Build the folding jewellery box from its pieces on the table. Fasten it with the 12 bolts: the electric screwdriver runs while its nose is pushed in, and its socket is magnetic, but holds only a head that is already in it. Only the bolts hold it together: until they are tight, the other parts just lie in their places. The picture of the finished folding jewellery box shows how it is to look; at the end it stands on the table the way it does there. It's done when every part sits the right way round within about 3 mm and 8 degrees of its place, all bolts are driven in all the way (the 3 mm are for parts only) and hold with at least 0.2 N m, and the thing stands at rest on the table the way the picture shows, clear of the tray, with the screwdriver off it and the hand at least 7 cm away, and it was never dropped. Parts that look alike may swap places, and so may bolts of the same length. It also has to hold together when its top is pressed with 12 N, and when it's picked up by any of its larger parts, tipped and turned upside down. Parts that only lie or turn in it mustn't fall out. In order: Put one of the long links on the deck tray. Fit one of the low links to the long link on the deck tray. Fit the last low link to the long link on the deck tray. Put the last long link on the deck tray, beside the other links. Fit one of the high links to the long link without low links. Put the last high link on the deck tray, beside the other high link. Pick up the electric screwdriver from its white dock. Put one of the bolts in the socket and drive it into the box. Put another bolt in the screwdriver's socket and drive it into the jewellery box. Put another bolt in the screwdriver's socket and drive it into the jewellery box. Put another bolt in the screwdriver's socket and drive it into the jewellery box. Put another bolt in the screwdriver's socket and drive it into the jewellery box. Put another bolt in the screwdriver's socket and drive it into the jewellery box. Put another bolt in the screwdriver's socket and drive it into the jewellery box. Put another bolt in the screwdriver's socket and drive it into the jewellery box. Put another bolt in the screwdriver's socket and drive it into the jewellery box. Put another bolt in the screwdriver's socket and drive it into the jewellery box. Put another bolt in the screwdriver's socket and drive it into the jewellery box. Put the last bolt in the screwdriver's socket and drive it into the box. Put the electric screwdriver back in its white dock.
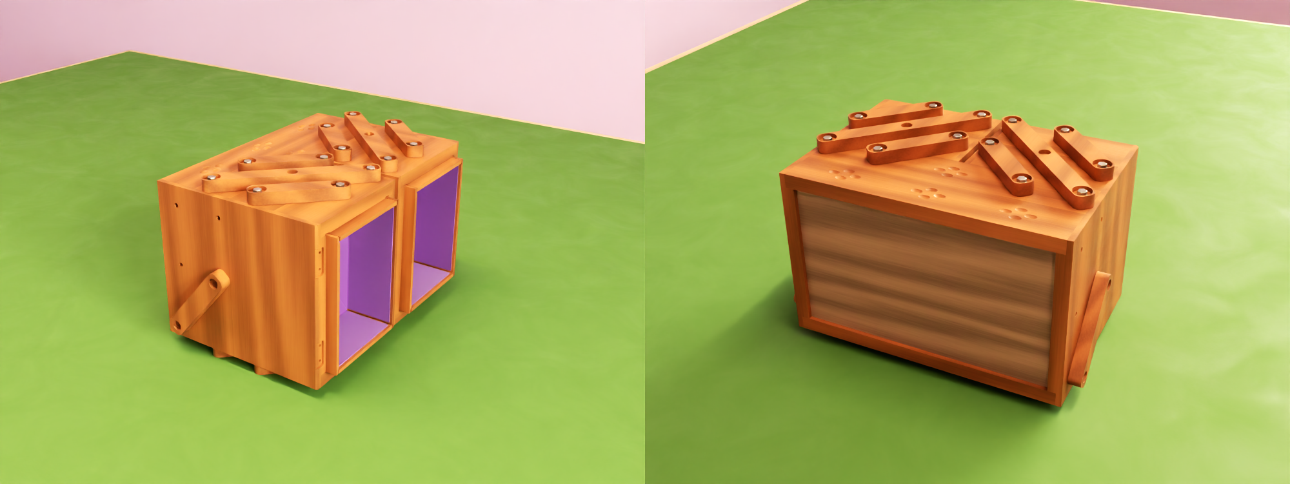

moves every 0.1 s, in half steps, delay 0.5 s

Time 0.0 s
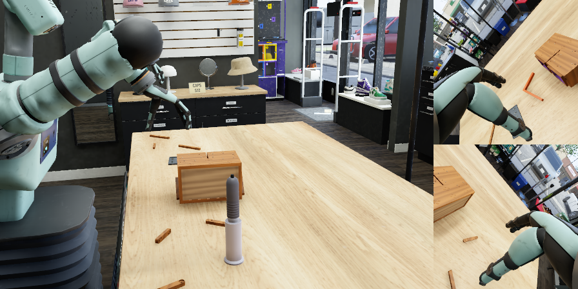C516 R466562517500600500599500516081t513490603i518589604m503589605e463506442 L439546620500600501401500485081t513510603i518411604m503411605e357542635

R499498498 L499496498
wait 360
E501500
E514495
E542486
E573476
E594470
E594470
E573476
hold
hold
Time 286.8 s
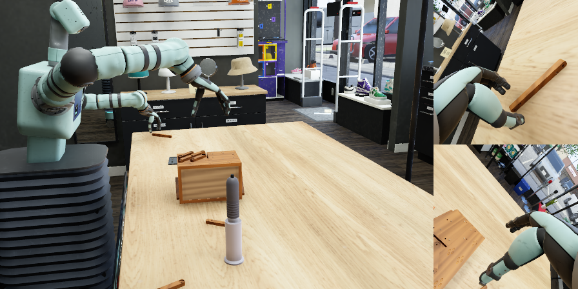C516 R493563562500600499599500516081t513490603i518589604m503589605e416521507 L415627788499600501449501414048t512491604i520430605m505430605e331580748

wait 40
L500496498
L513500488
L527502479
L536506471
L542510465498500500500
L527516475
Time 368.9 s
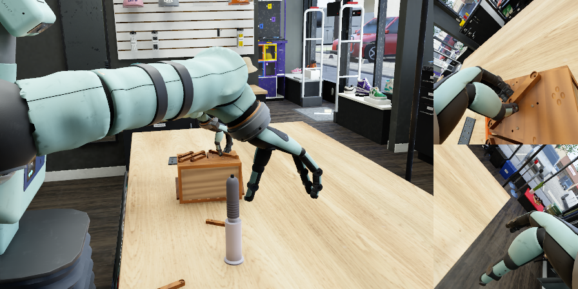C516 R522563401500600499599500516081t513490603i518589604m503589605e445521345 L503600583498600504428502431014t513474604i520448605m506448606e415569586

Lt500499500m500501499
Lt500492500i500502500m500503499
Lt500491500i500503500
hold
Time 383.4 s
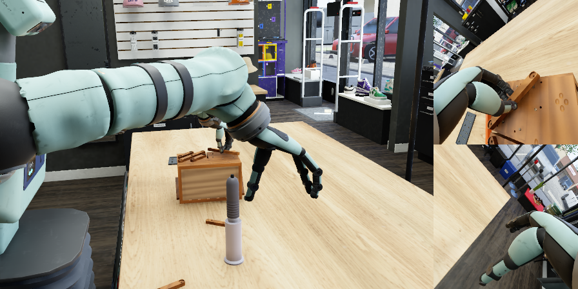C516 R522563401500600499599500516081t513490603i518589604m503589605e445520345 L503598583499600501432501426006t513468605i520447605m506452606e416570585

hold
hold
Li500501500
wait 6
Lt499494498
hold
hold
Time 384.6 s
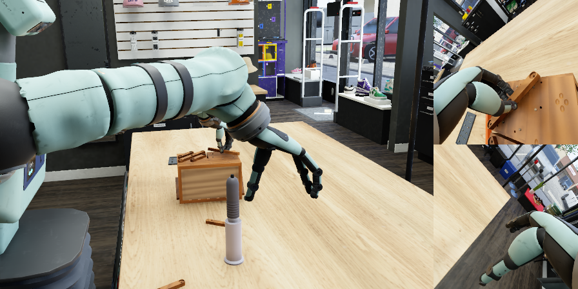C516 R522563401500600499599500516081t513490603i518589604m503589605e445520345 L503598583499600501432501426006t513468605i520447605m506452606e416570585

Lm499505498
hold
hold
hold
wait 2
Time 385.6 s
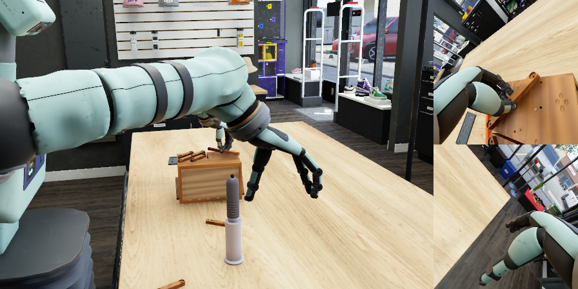C516 R522563401500600499599500516081t513490603i518589604m503589605e445520345 L503598583499600501432501426005t512468604i520447605m505452606e416570585

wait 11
Li499501500
hold
hold
hold
hold
hold
hold
hold
hold
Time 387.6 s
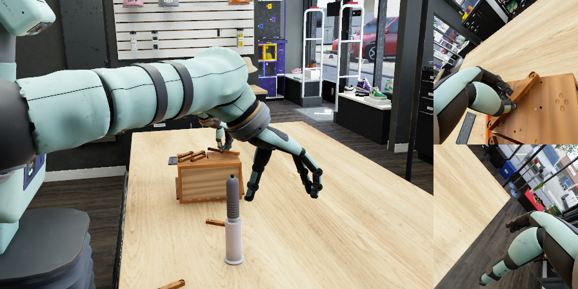C516 R522563401500600499599500516081t513490603i518589604m503589605e445520345 L503598583499600501432501426005t512468604i519447605m505452606e416570585

hold
Lt499495499
hold
hold
Lt500495498m500505498
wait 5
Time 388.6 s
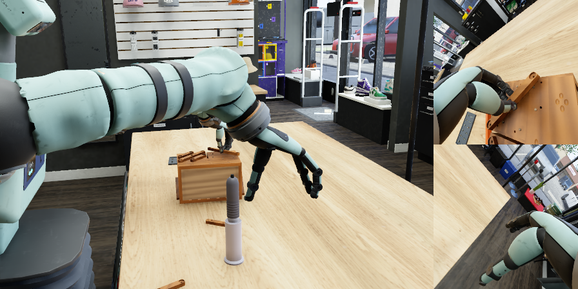C516 R522563401500600499599500516081t513490603i518589604m503589605e445520345 L503598583499600501432501426006t512468605i519447605m505452606e416570585

hold
hold
hold
hold
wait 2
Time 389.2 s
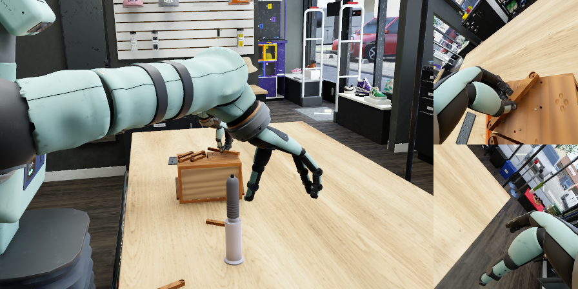C516 R522563401500600499599500516081t513490603i518589604m503589605e445520345 L503598583499600501432501426005t512468604i519447605m505453606e416570585

hold
Lt499495499
hold
Lt499495498
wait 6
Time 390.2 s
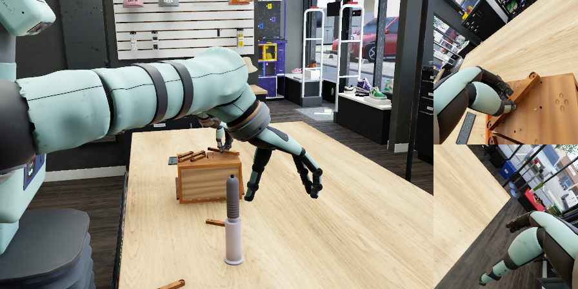C516 R522563401500600499599500516081t513490603i518589604m503589605e445520345 L503598583499600501432501426006t512468605i519447605m505453606e416570585

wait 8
Lt499495499
hold
hold
hold
hold
hold
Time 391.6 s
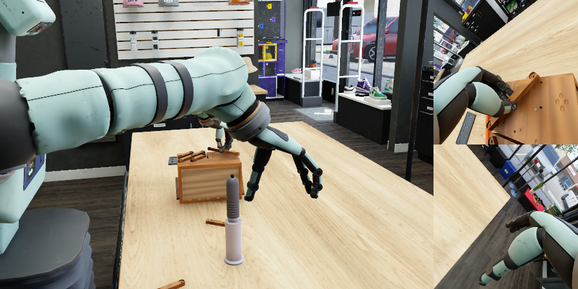C516 R522563401500600499599500516081t513490603i518589604m503589605e445520345 L503598583499600501432501426006t512468604i519447605m505453606e416570585

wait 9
L496498497504500499500
L496498497507502497500
L496496497507502495500
L496498497505500495500
L496498497505502495500
L496498497507502495500t500494498
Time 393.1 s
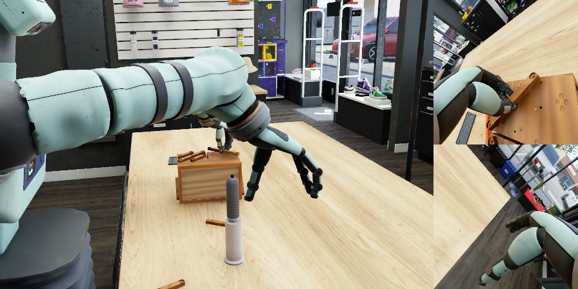C516 R522563401500600499599500516081t513490603i518589604m503589605e445520345 L503598583499600502433501426006t512468605i519447605m505453606e416570585

L496498497507500497500
L496498497507500497500
L496498497507502495500
L496498497505502495500
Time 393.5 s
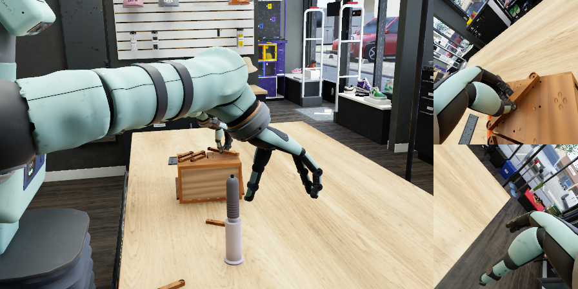C516 R522563401500600499599500516081t513490603i518589604m503589605e445520345 L503598583503600507432507427006t512468605i519447605m505453606e415571585

L496498497505502497500
L496502499505500497500
L496508499502500498500
L496508499
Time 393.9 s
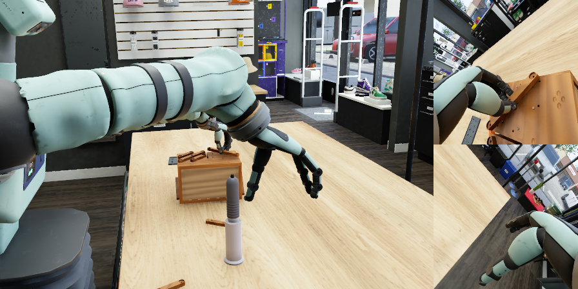C516 R522563401500600499599500516081t513490603i518589604m503589605e445521345 L503598583505599512432513428005t512468604i519447605m505453606e414572585

L498504500
L498502500t501495499
hold
L498502500t501496499
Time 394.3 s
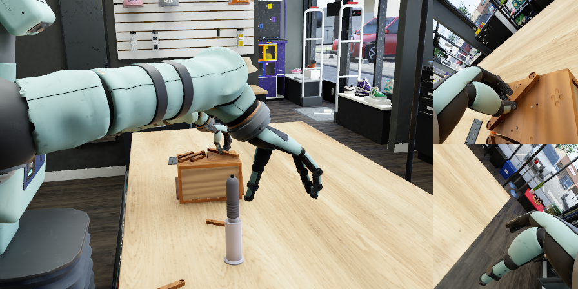C516 R522563401500600499599500516081t513490603i518589604m503589605e445521345 L503599582508598515431517429005t512468604i519447605m505453606e413572585

L498502498
hold
L500502498
L502502500
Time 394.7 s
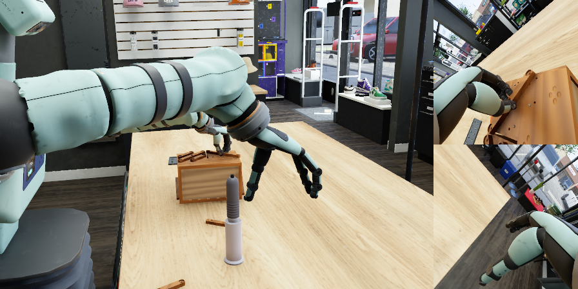C516 R522563401500600500599500516081t513490603i518589604m503589605e445520345 L502600582508598516431517429005t512467604i519447605m505452606e413573585

L502502502
L499502504
L497502504
hold
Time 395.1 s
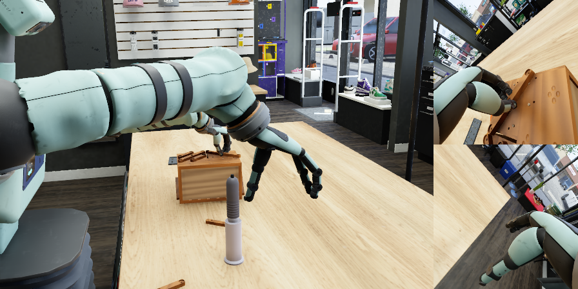C516 R522563401500600500599500516081t513490603i518589604m503589605e445521345 L502600582508598516431517429004t513466604i519447605m505452606e413573585

L496502501
hold
L498502500m500505498
L500500500t500499500i500501500m500502499
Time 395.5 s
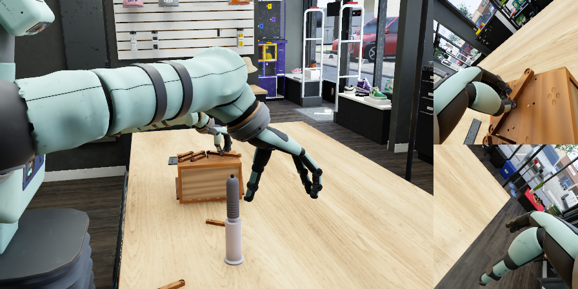C516 R522563401500600500599500516081t513490603i518589604m503589605e445521345 L503600582508598515431517429004t513466604i519447605m505452606e413573585

Lt500501500i500500499m500500499
Lt500502500i500498500m500498500
Lt500503500i500497500m500497500
Lt500505500i500496500m500496500
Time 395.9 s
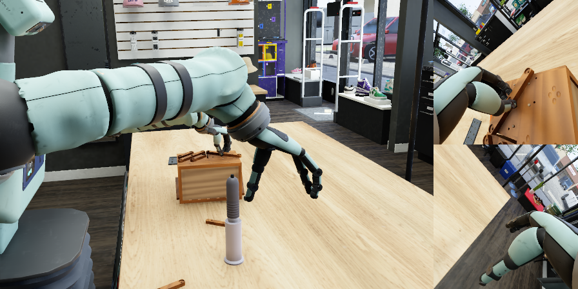C516 R522563401500600500599500516081t513490603i518589604m503589605e445521345 L502600582508598515431517429004t514466604i519447605m505452606e413573585

Lt500507500i500495500m500494499
Lt499514500i500491500m500490499
Lt499513500
Lt499511501i501497500
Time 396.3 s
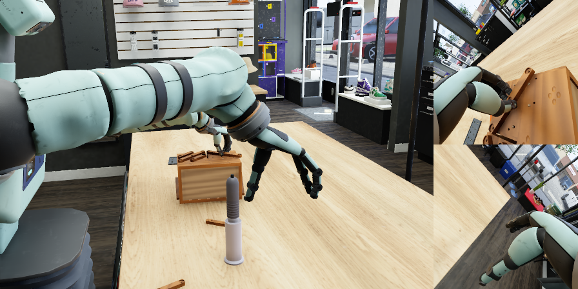C516 R522563401500600500599500516081t513490603i518589604m503589605e445521345 L503600582508598515431517429007t514467604i519445605m505450606e413573585

Lt500509501i501501500
Lt500507501i500504500
Lt500505501i500503500
Lt500502501
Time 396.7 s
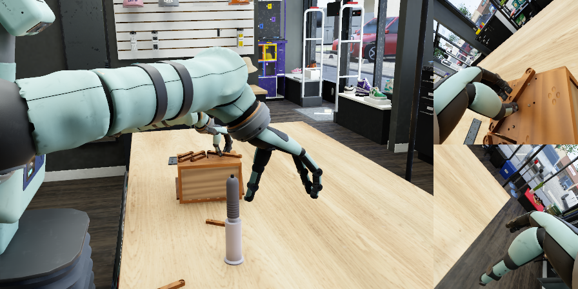C516 R522563401500600500599500516081t513490603i518589604m503589605e445521345 L503600582508598515431517429022t513475603i519438605m505442605e413573585

hold
Lt500499500
Lt500499500
Lt500498500
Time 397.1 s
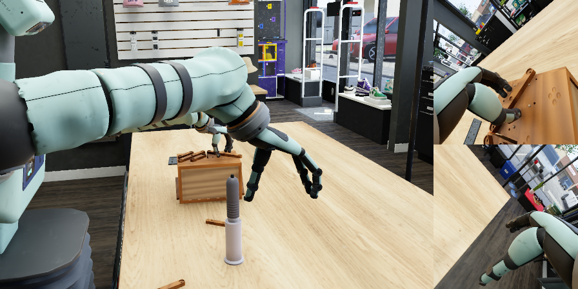C516 R522563401500600500599500516081t513490603i518589604m503589605e445521345 L503599582508599515431516429032t513483604i520438605m505438605e413573585

L499506504502500498500
hold
hold
hold
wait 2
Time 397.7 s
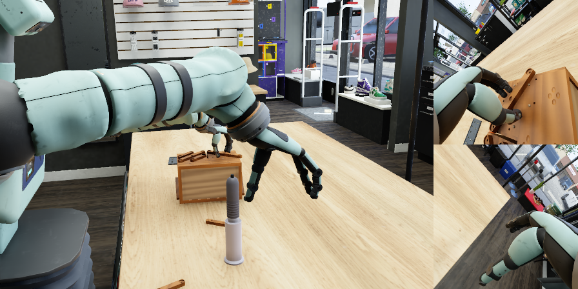C516 R522563400500600500599500516081t513490603i518589604m503589605e445521345 L503599582508599515431517429032t513483604i520439605m505438605e413573585

hold
hold
hold
hold
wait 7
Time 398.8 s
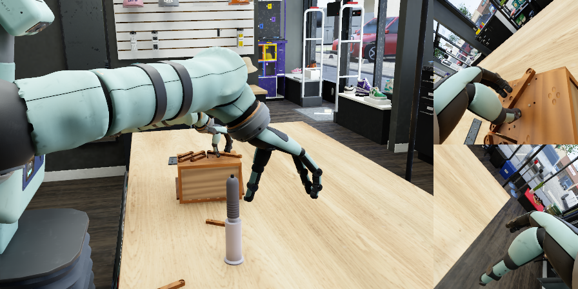C516 R522563400500600500599500516081t513490603i518589604m503589605e445521345 L503599582508598515431517429030t513482604i520439605m505438605e413573585

Lt500501500
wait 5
Lt500500501
hold
hold
hold
L500506502
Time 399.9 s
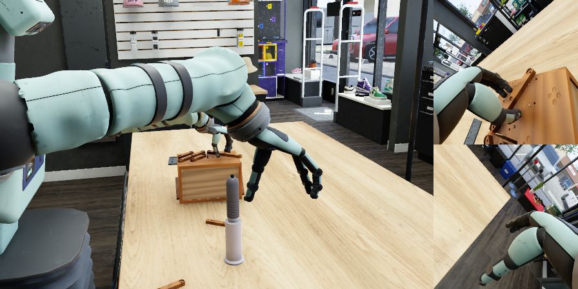C516 R522563401500600500599500516081t513490603i518589604m503589605e445521345 L503599582508599515431517429031t513482604i520439605m505438605e413573585

hold
hold
hold
hold
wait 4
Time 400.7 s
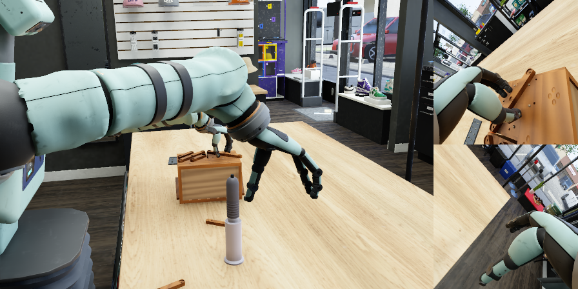C516 R522563400500600500599500516081t513490603i518589604m503589605e445521345 L503599582508598515431517429031t512482605i520439605m505438605e413573585

Lt500501500
hold
hold
hold
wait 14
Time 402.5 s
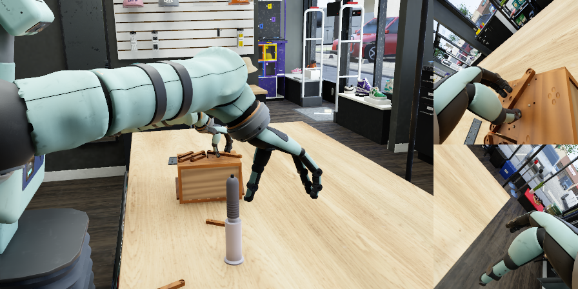C516 R522563400500600500599500516081t513490603i518589604m503589605e445521345 L503599582508598515431517429031t512483604i520439605m505438605e413573585

hold
hold
hold
hold
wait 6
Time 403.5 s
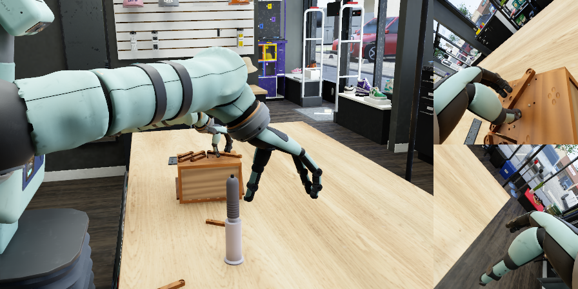C516 R522563400500600500599500516081t513490603i518589604m503589605e445521345 L503599582508598515431517429031t512483604i520439605m505438605e413573585

hold
hold
hold
hold
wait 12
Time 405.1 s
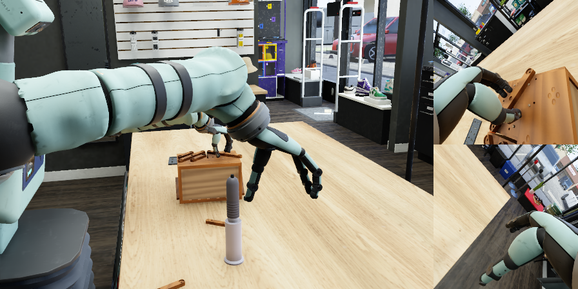C516 R522563400500600500599500516081t513490603i518589604m503589605e445521345 L502599582508599515431516429031t512482604i520439605m505438605e413573585

hold
hold
hold
hold
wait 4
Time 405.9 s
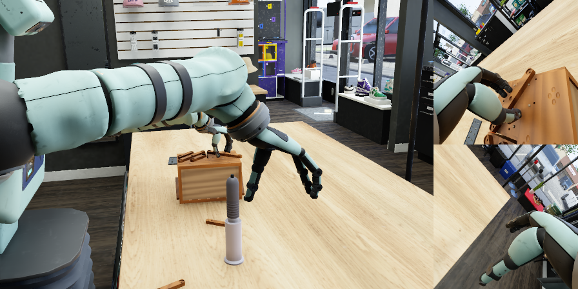C516 R522563400500600500599500516081t513490603i518589604m503589605e445521345 L503599582508598515431517429031t512483604i520439605m505438605e413573585

hold
hold
hold
hold
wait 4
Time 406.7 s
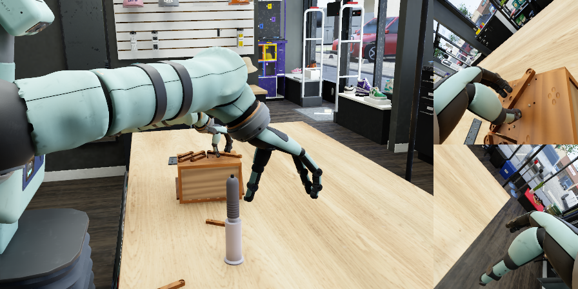C516 R522563401500600500599500516081t513490603i518589604m503589605e445521345 L503599582508598515431517429031t512483604i520439605m505438605e413573585

hold
hold
hold
hold
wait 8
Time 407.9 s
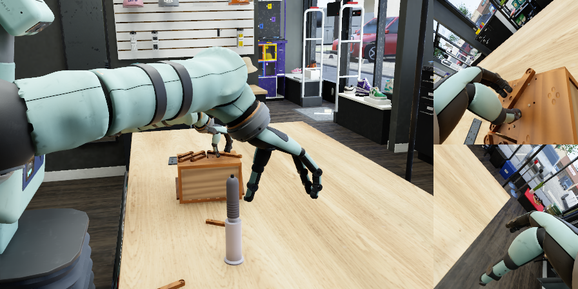C516 R522563400500600500599500516081t513490603i518589604m503589605e445521345 L503599582508598515431517429031t512483604i520439605m505438605e413573585

hold
hold
hold
hold
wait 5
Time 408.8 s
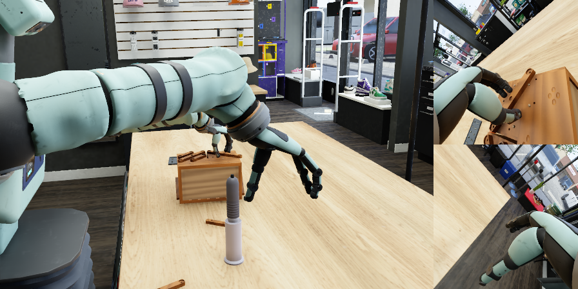C516 R522563400500600500599500516081t513490603i518589604m503589605e445521345 L503599582508598515431517429031t512482604i520439605m505438605e413573585

hold
hold
hold
hold
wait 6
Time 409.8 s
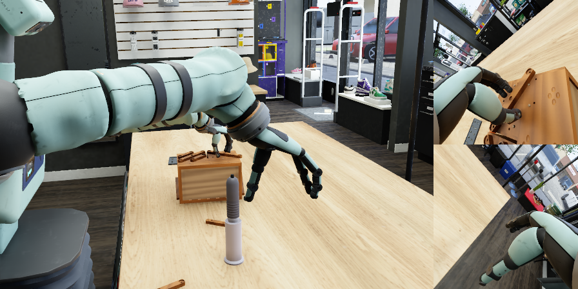C516 R522563400500600500599500516081t513490603i518589604m503589605e445521345 L503599582508598515431517429031t512483604i520439605m505438605e413573585

hold
hold
hold
hold
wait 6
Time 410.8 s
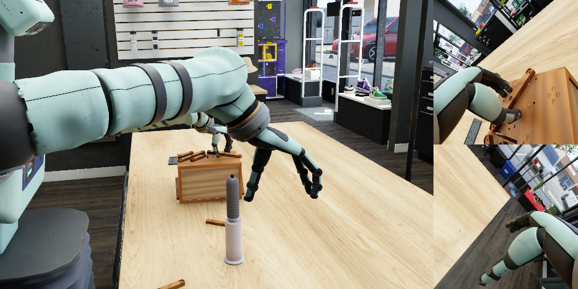C516 R522563400500600500599500516081t513490603i518589604m503589605e445521345 L503599582508598515431517429031t512483604i520439605m505438605e413573585

hold
L499496504
L499486504
L499482504498496500500
L498482502496492501500
L498486500493490503500
L498490500493490503500
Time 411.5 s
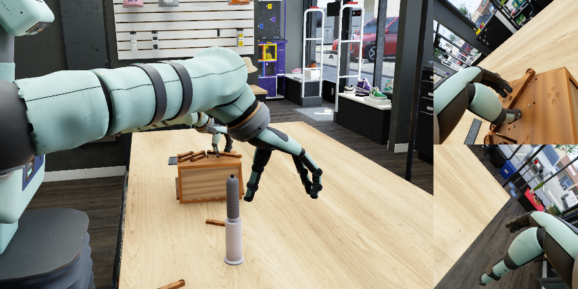C516 R522563400500600500599500516081t513490603i518589604m503589605e445521345 L503599582508598515431517429031t512483604i520439605m505438605e413573585

L498494500493488503500
L500494500493488505500
L500494500491488504500
L498494500491488504500t500501500i500499500m500499500
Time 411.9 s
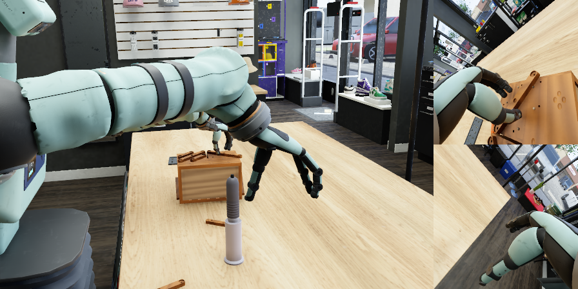C516 R522563401500600499599500516081t513490603i518589604m503589605e445520345 L503597583506599513434514426032t512483605i520439605m505438605e415572585

L495494503493488503500
L491494506493488503500i500498500m500499500
L476494519495492503500t500505500i500494500m500495500
L461496533498498502500t500501500i500499500m500499500
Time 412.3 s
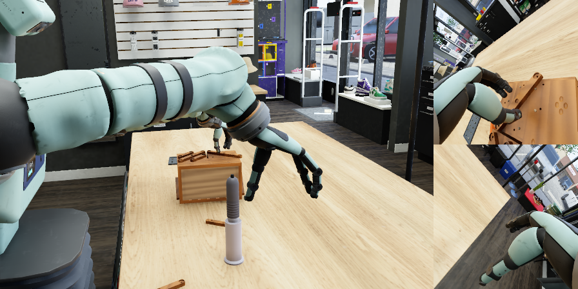C516 R522563401500600499599500516081t513490603i518589604m503589605e445520345 L503596582502600508440508420032t512483605i520439605m505438605e418571583

L459498532t500506500i500494500m500494500
L466496524t500505500
L481496512
hold
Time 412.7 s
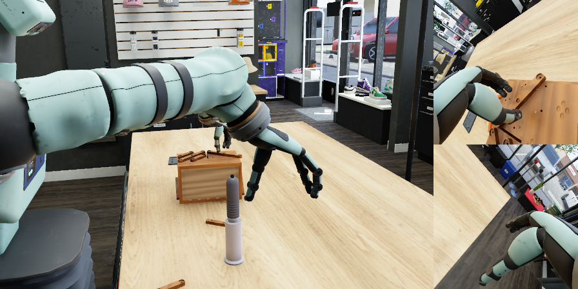C516 R522563401500600499599500516081t513490603i518589604m503589605e445520345 L501595583499600502447501415034t512484605i520437605m505437605e418570584

hold
hold
hold
hold
